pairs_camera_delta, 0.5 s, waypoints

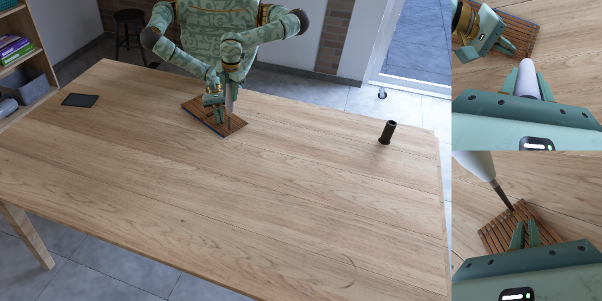R -25 -127 1486, 19 98 -11, -97 17 -19, 10. L 17 -215 1345, -1 73 68, 72 48 -50, 36. Base. Camera 948, 1 -73 -68

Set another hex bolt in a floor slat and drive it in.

R: position x=+0 y=+0 z=+0 grip=+1 | L: position x=+0 y=+2 z=+3 grip=-10 | base forward=+0 left=+0 turn_left=+0.0
